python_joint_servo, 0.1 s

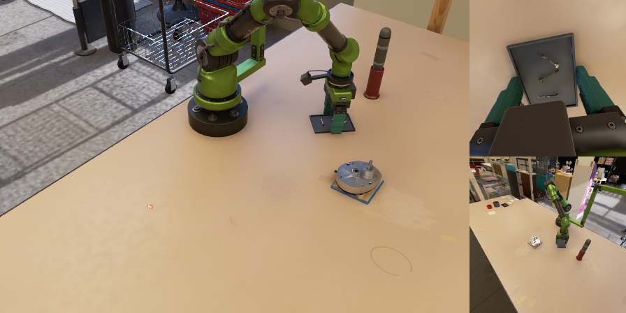R joints 17 42 62 128 -70 53 25, 263 189 14, 0 0 -100, 71 -70 0, 78. Camera 749 -820 841, -48 57 -66, 77 64 0
arm.servo_j([0.295, 0.733, 1.086, 2.226, -1.225, 0.929, 0.434])
arm.gripper.move(0.078)

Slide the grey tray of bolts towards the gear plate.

arm.servo_j([0.296, 0.732, 1.088, 2.226, -1.223, 0.930, 0.432])
arm.gripper.move(0.091)
